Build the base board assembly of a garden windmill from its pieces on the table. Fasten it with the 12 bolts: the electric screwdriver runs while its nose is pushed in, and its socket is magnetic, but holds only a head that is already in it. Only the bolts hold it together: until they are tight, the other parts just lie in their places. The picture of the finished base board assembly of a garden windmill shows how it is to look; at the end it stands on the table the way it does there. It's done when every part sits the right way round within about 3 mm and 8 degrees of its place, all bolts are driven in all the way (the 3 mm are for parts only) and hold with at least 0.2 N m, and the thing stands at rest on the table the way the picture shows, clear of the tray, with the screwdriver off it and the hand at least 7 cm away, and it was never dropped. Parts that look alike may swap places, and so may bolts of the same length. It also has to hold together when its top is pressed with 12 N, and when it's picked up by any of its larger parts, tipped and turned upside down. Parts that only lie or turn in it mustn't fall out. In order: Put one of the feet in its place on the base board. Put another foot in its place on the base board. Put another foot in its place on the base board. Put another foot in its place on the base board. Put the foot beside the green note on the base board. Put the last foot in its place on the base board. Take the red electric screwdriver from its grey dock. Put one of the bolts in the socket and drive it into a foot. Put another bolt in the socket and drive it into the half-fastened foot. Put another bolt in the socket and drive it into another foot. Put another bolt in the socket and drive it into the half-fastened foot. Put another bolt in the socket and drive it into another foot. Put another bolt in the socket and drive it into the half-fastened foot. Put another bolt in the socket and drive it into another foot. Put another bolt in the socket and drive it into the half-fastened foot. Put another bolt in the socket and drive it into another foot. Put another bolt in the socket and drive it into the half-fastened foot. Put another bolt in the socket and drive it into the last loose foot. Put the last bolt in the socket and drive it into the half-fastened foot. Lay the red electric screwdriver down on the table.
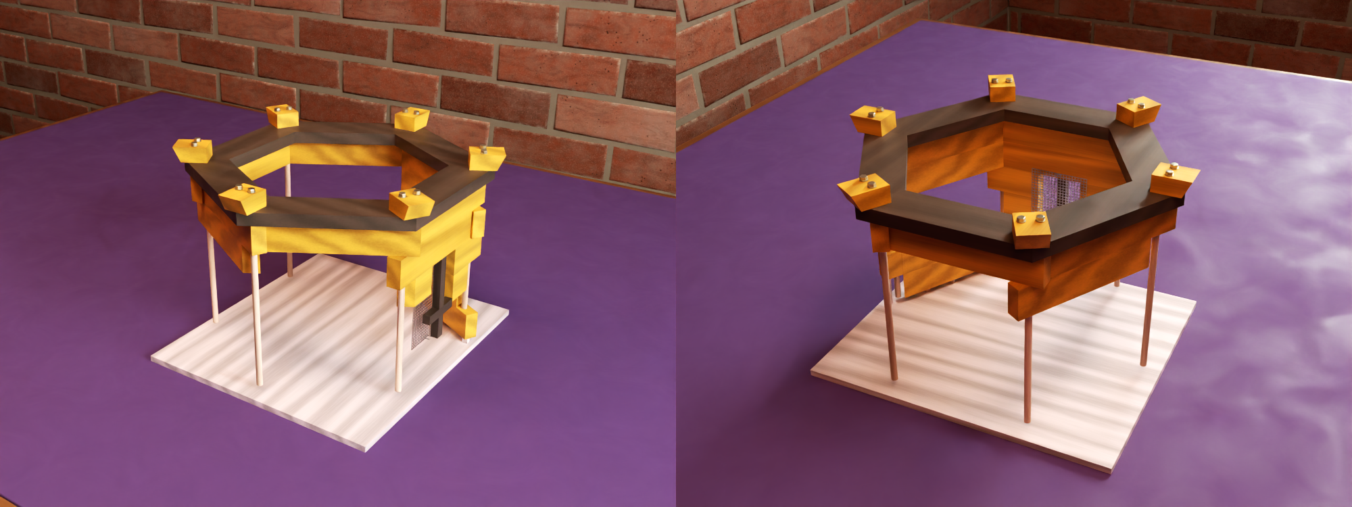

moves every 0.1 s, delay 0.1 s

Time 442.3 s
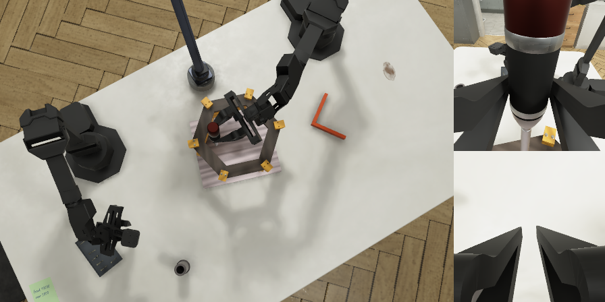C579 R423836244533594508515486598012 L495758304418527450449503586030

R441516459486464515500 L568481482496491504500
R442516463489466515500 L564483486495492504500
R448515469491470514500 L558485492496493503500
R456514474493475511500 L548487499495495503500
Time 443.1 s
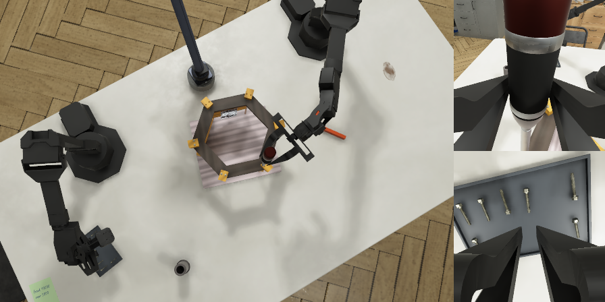C579 R392848227504600502450500587012 L529766291426527438436503577030

R495507496 L507480511
R497506496 L507479510
R498504497 L507478510
R498503498 L507476509
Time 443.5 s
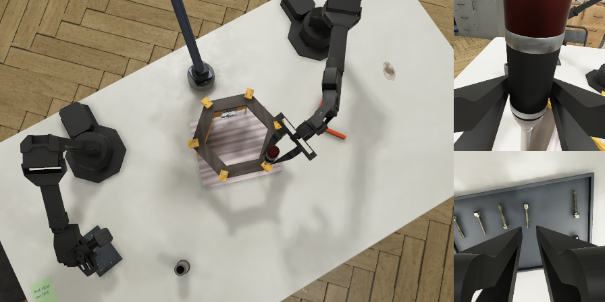C579 R390851226502600502447499585012 L531769292426526438436503577030

hold
hold
hold
L502473509
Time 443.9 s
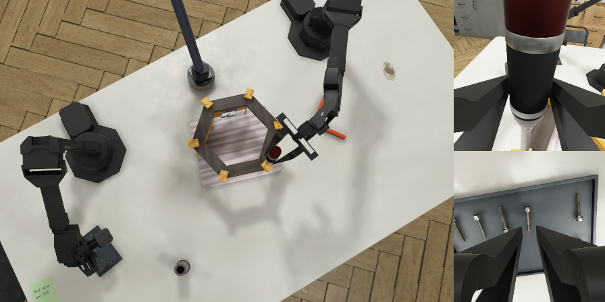C579 R390852226502600502447499585012 L532770292427526437436503576030

hold
hold
hold
hold
R499499499
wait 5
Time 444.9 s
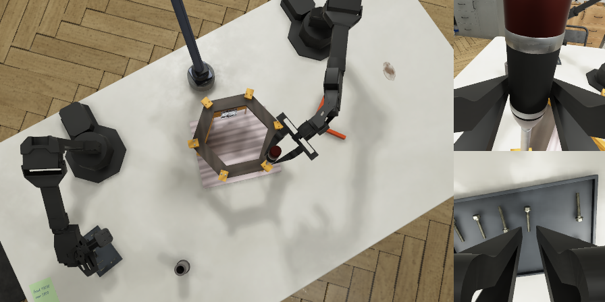C579 R389852226502600502447499585012 L532770292427526437436503576030

hold
hold
hold
hold
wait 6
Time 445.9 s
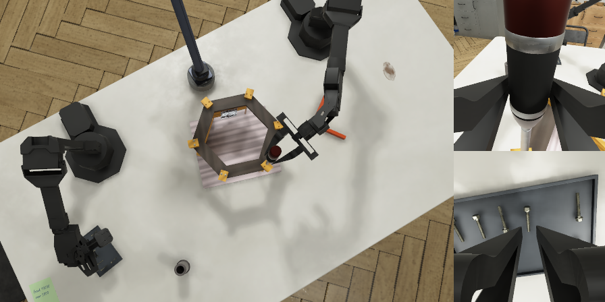C579 R389852226502600502447499585012 L532770292427526437436503576030

hold
hold
hold
hold
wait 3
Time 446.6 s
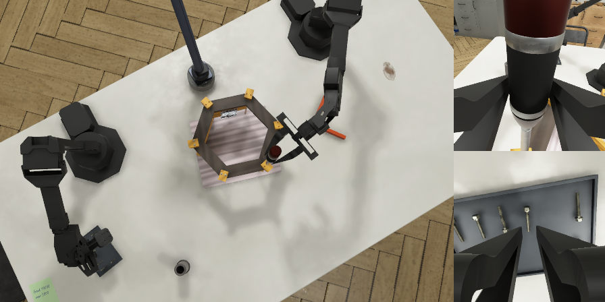C579 R389852226502600502447499585012 L532770292427526437436503576030

hold
hold
hold
hold
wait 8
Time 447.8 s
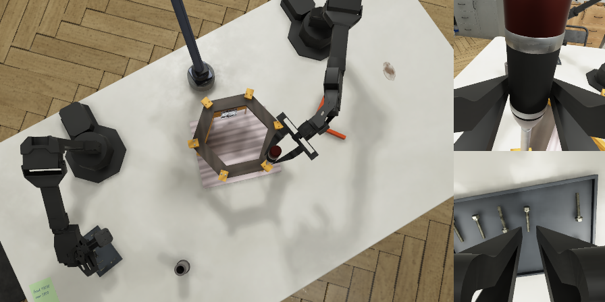C579 R389852226502600502447499585012 L532770292427526437436503576030

hold
R499499498
R498501497 L503473508
R498504496 L503474509
R497506496 L504474509
R497506496 L505474510
R497506497 L505474510495499502500
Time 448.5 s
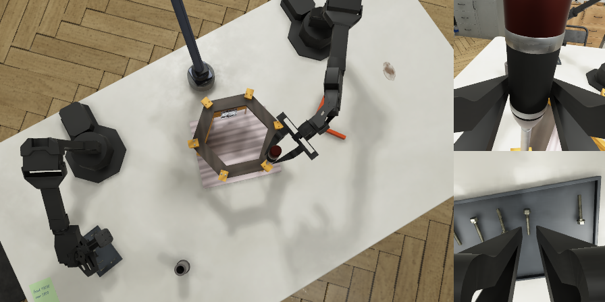C579 R389853226502600502447499585012 L532770292427526437436503576030

R498506498 L505474510
R499506498 L504475510
R499505498 L504475509
R499505498 L504476508
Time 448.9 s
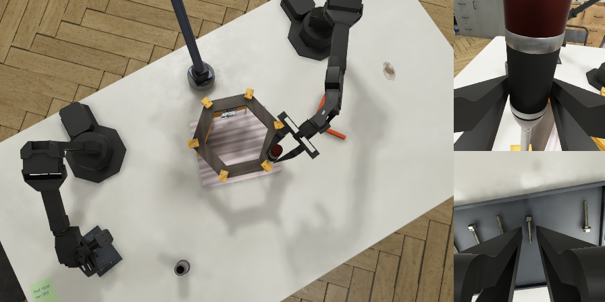C579 R389856225502600502447499585012 L533770293427526437435503576030

R499504499 L503476507
R499503499 L503478507
L503478507
L503479507
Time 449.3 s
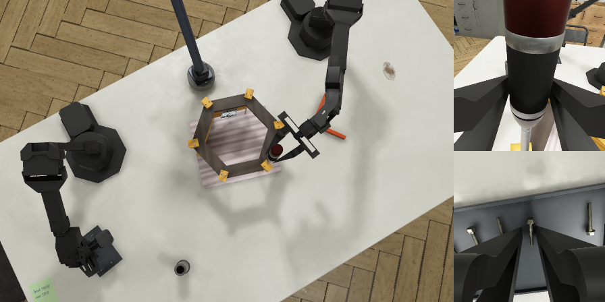C579 R389857225502600502447500585012 L533771293427526437435503576030

L503478507
L503477507
hold
hold
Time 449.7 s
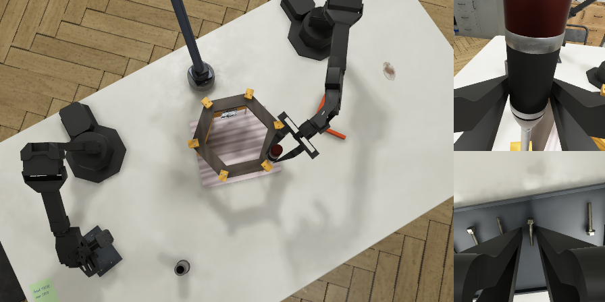C579 R389857225502600502447500585012 L533773293427526437436503576030

hold
hold
R499503499500500501497
R499502499 L503476506
R499501500500500500497 L502479506
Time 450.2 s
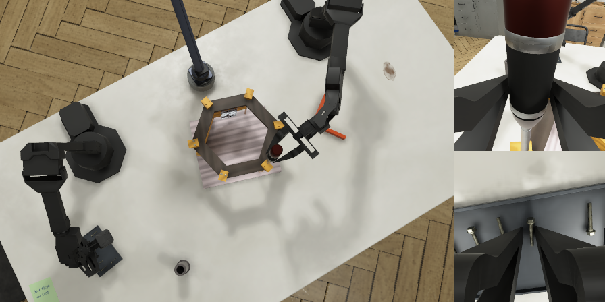C579 R389857225502600501447500585008 L533773293427526437436503576030

R499501500500500500500 L502481506
R498501501500500500497 L502482505
L502481505
L502481505
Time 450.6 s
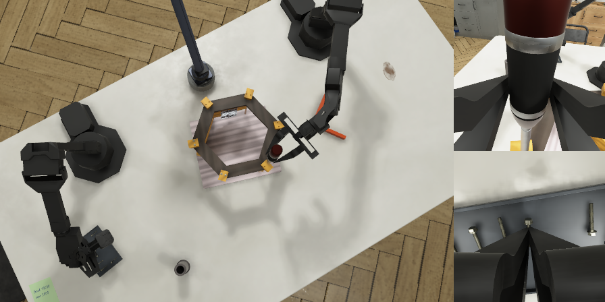C579 R389857225502600501447500585000 L534774293427526437435503576030

L503482505
R499499500 L503483505
R499490498499500500500 L503482505
R499480495497500500500
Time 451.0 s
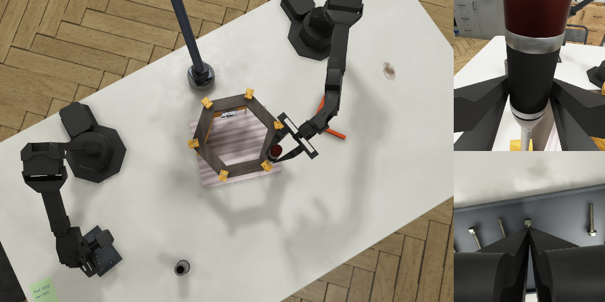C579 R389857225502600501447500585000 L534775293427526437436503576030

R499472495
R499466492
R499468492495500500500
R499474493
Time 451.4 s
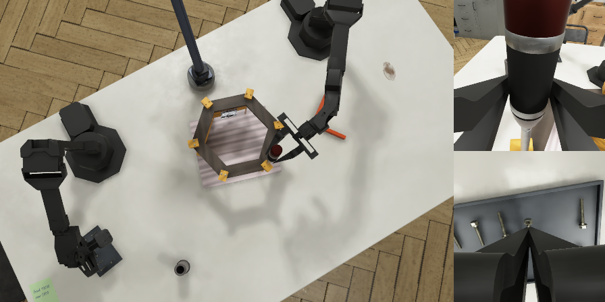C579 R389853225502600502447499585000 L534775293427526437436503576030

R499480493
R499484493
hold
hold
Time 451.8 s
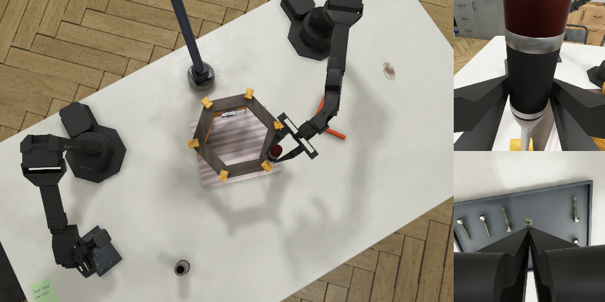C579 R389849225501600502447499585000 L534775293427526437436503576030

hold
hold
hold
hold
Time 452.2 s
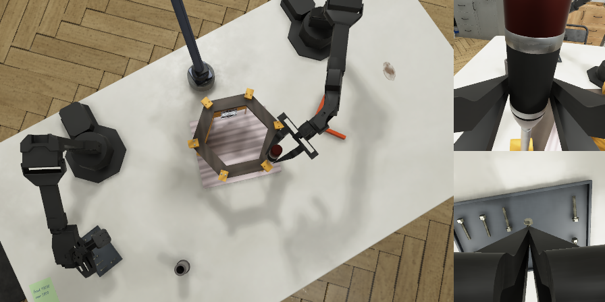C579 R389849225501600502447499585000 L534775293427526437436503576030

hold
hold
hold
hold
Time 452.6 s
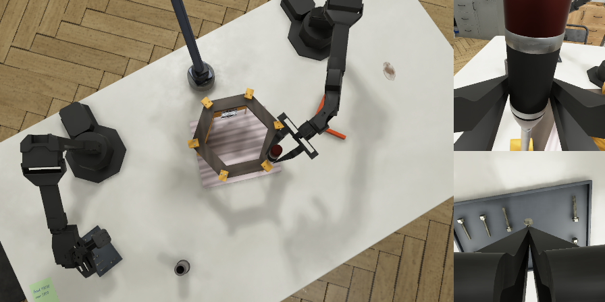C579 R389849225501600502447499585000 L534775293427526437436503576030

hold
hold
hold
hold
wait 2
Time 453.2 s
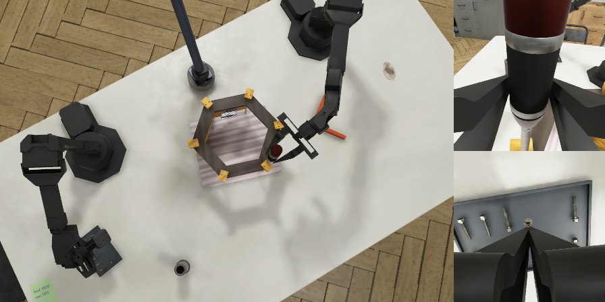C579 R389849225501600502447499585000 L534775293427526437436503576030

hold
hold
hold
hold
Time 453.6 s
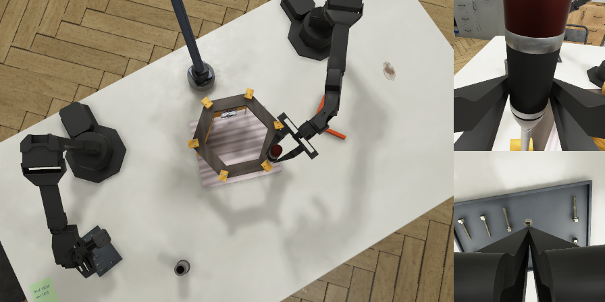C579 R389849225501600502447499585000 L534775293427526437436503576030

hold
hold
hold
hold
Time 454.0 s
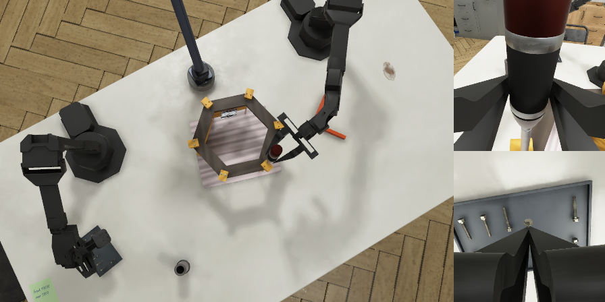C579 R389849225501600502447499585000 L534775293427526437436503576030

hold
hold
hold
hold
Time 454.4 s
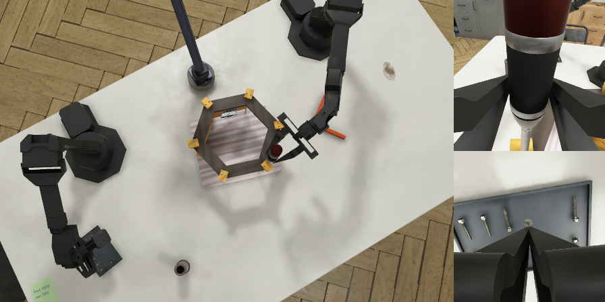C579 R389849225501600502447499585000 L534775293427526437436503576030

hold
hold
hold
hold
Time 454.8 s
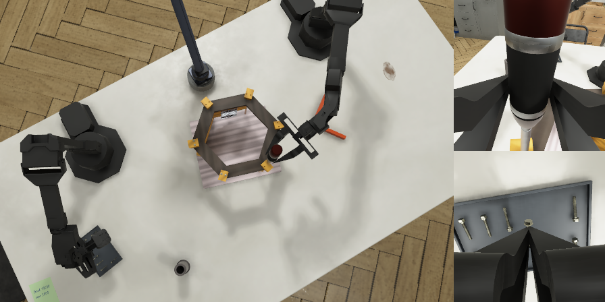C579 R389849225501600502447499585000 L534775293427526437436503576030

hold
hold
hold
hold
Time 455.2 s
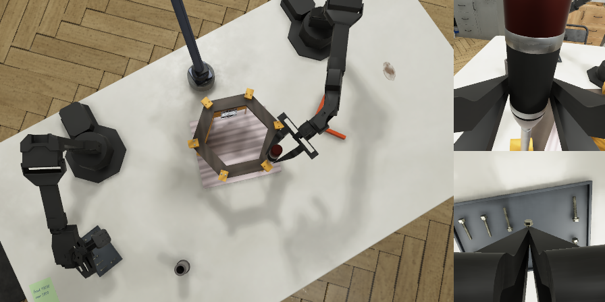C579 R389849225501600501447500585000 L534775293427526437436503576030

hold
hold
hold
R500487494
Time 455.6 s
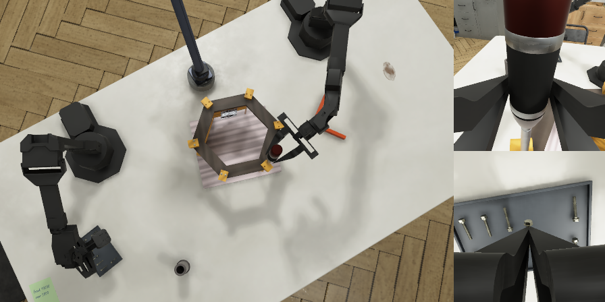C579 R389849225501600501447500585000 L534775293427526437436503576030

R505480496497503498500
R513472500498507497500 L502479504
R528470508501515494500 L502483503497499502500
R543473517504521491500 L501489501498499502500
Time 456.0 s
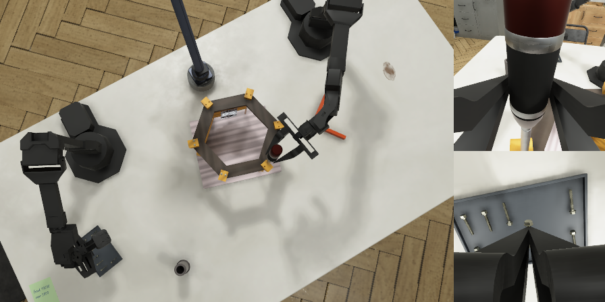C579 R390846226503600503451499587000 L534775293427526437436503576030

R554477523507526489500 L501493500499499501500
R557478527509528488500 L501498499
R556480531511529489500 L501502499500500500500
R553481533513529490500 L501505499501500500500
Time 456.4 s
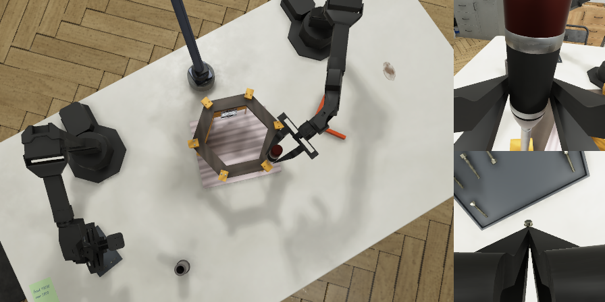C579 R406841234516598510480494598000 L534775293427525437435503576030

R550481535515528491500 L501507499
R548481537517527491500 L501508500501500499500
R546481539518527492500 L501509500
R544480541519527493500
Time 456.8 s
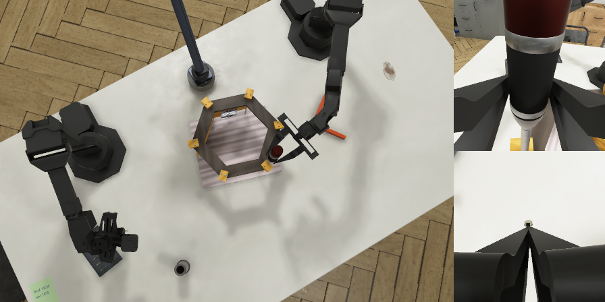C579 R422837244529594520512476596000 L534776293427525437435502576030

R543478542521526495500
R542476543522525496500
R542474544524523497500 L500507500
R542473545525523498500
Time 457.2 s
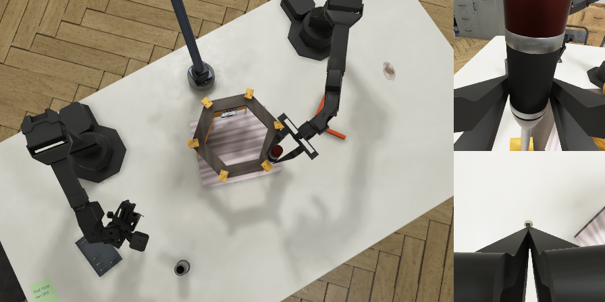C579 R435832257541586532539452579000 L534776293427525437435503576030

R539472547527522499500 L501507500
R536472548528521501500
R532471550530520502500
R529471551531518504500 L501506499
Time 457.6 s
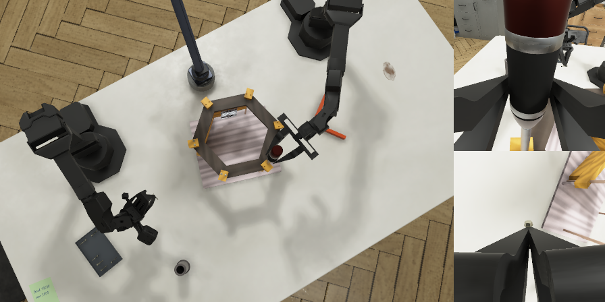C579 R448825272550574545557433547000 L534777293427525437435503576030

R525470552532517505500
R522468552533516507500 L501507499
R519466552534514509500 L501507500
R517464553535513510500
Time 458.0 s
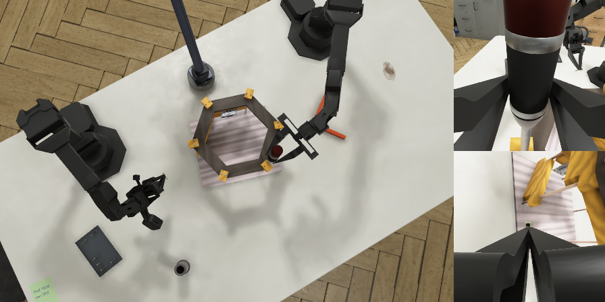C579 R456817288555559559570428507000 L534777293427525437435503576030

R514463554535511512500
R511462555536509514500 L501507500
R509461555537507515500
R507460554537505516500 L501507501
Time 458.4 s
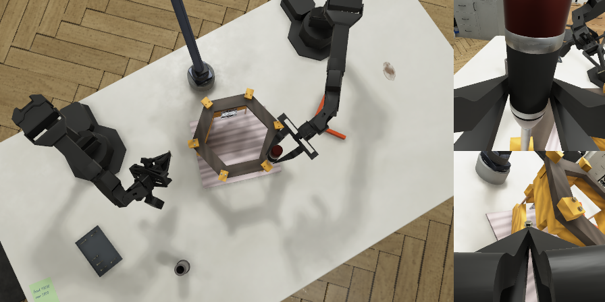C579 R460807304556541572579447470000 L534777293427525437435503576030

R504460553536503517500
R502461551534501518500
R502466547528500515500
R504471541522499511500 L501506500
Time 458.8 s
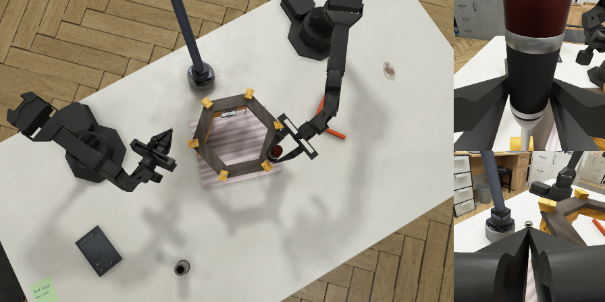C579 R462796321552521583585483451000 L534777293427525437435503576030

R506476531
R508479521
R507484512
hold
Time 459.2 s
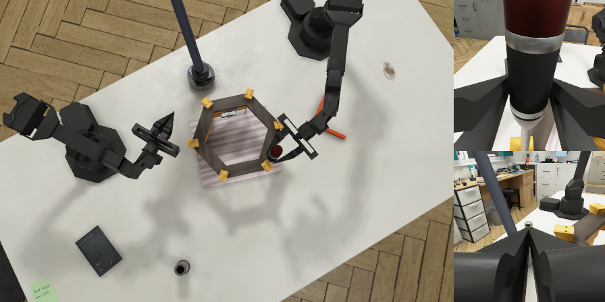C579 R464790331549513586587498450000 L534777293427525437435503576030

R503489502500501496500
hold
R501490500
hold
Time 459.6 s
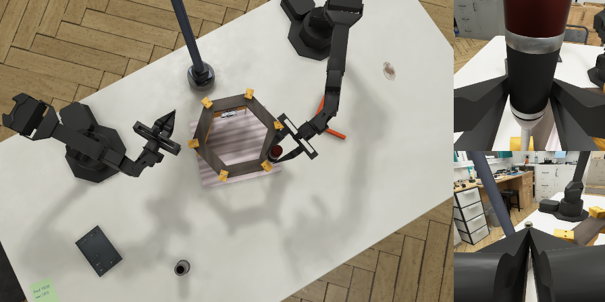C579 R465790331550512586586498450000 L534777293427525437435503576030

hold
L501506500
hold
hold
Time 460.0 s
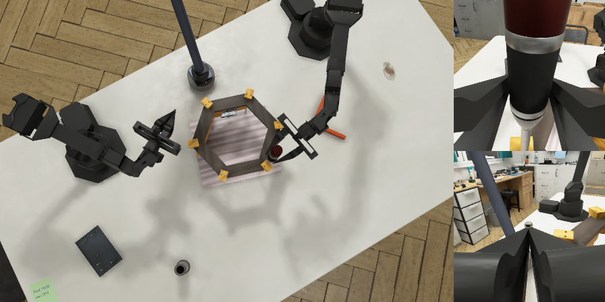C579 R465790331550512586586498450000 L534777293427525437435503576030

hold
L501507500
L502507501
hold
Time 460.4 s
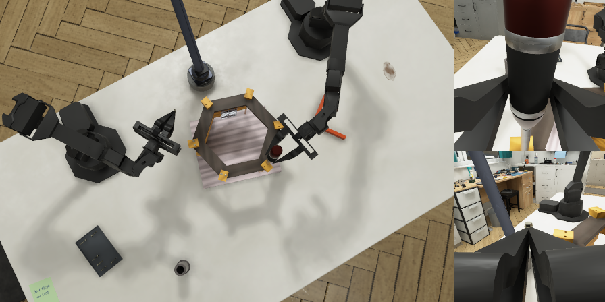C579 R465789331550512586586498450000 L534777293427525437435503576030

L502506501502500499500
L502506501
hold
hold
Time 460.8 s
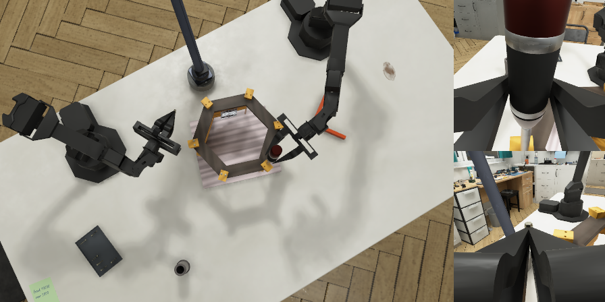C579 R465789331550512586586498450000 L534778293427525437435503576030

hold
L502506500
hold
hold
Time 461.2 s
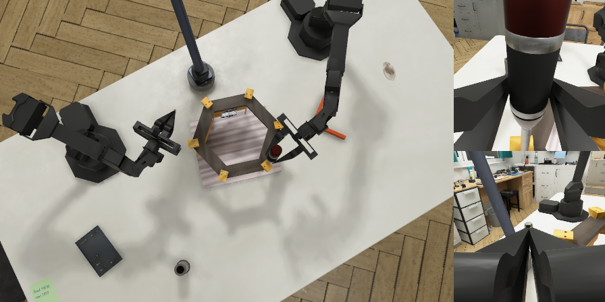C579 R465789331550512586586498450000 L534778293427525437436504576030

L502506499
hold
L502506500
hold
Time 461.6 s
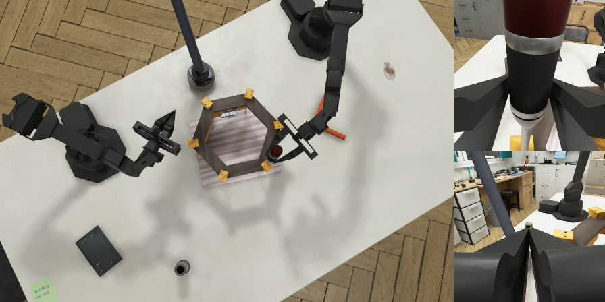C579 R465789331550512586586498450000 L534778293427525437435503576030

hold
hold
hold
L501506500
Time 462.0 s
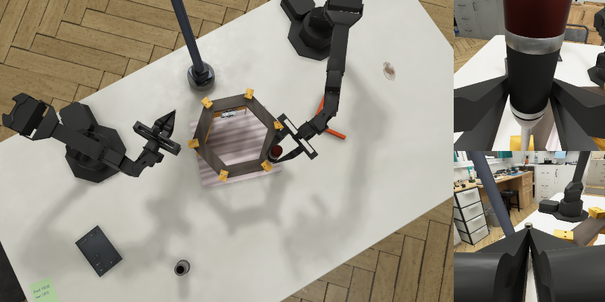C579 R465789331550512586586498450000 L534778293427525437435503576030

hold
hold
hold
hold
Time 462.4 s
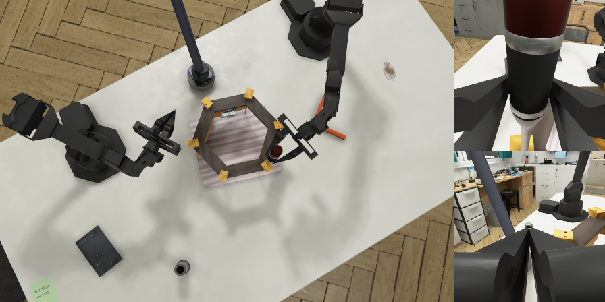C579 R465789331550512586586498450000 L534778293427525437435503576030

hold
hold
L500495501500499500500
L499475502497498501500
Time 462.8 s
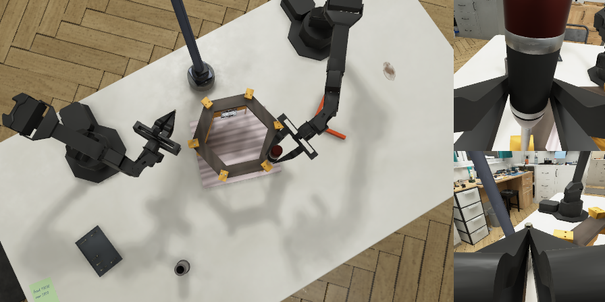C579 R465789331550512586586498450000 L534778293427525437435503576030

L498465503495497501500
L497465504
L497465506
L498463507
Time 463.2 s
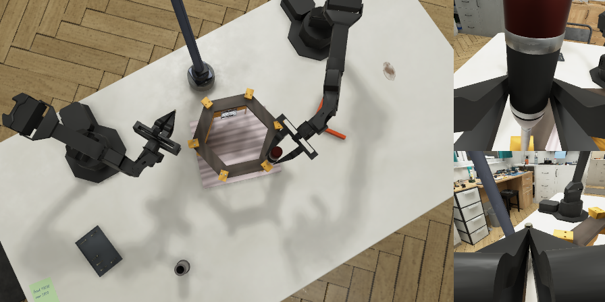C579 R465789331550512586586498450000 L534777293429527435433502575030

L498459507
L498455508
L499450509
L499449510492501502500
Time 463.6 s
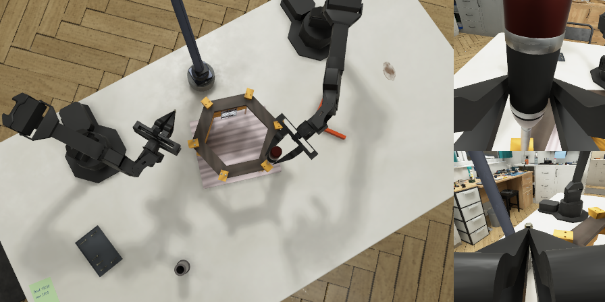C579 R465789331550512586586498450000 L534775293429527435433502574030

L500450510
L500452510493501502500
L501456509
hold
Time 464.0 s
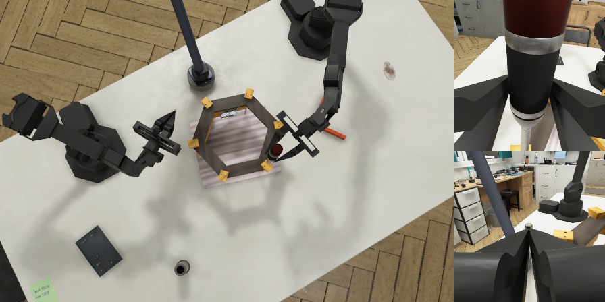C579 R465789331550512586586498450000 L533769293428526435434503575030

hold
hold
hold
hold
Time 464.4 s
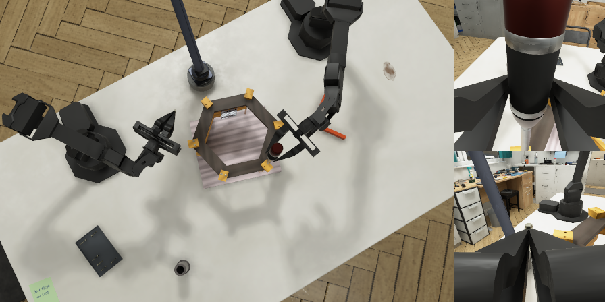C579 R465789331550512586586498450000 L533768293428526436434503575030

hold
hold
hold
hold
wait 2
